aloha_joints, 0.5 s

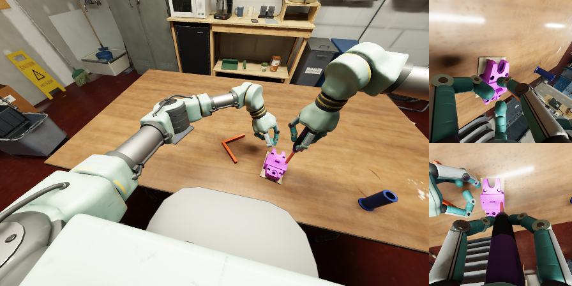R joints 106 43 -98 111 -112 107 -13, 460 -199 195, 0 0 -100, -70 -72 0, 26, tips 0 -19 145, 21 12 145, -17 10 145. L joints 76 4 -81 65 -100 78 -29, 534 -147 91, -16 -58 -80, 54 -73 43, 9, tips 0 0 146, 17 -10 108, -16 -9 109. Torso joints 299. Base. Camera 102 15 569, 61 14 -78, 22 -98 0
[1.335, 0.077, -1.408, 1.129, -1.737, 1.370, -0.504, 0.06, 0.000, 0.000, 0.146, 0.017, -0.010, 0.108, -0.016, -0.009, 0.109, 1.846, 0.747, -1.719, 1.937, -1.963, 1.859, -0.221, 0.18, 0.000, -0.019, 0.145, 0.021, 0.012, 0.145, -0.017, 0.010, 0.145, 0.299, 0.000, 0.000, 0.000]

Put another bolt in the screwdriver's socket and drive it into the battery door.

[1.335, 0.078, -1.408, 1.130, -1.737, 1.369, -0.503, 0.07, 0.000, 0.000, 0.146, 0.017, -0.010, 0.108, -0.015, -0.009, 0.108, 1.846, 0.744, -1.719, 1.935, -1.963, 1.859, -0.221, 0.07, 0.002, 0.002, 0.133, -0.012, -0.007, 0.120, 0.012, -0.001, 0.126, 0.299, 0.000, 0.000, 0.000]
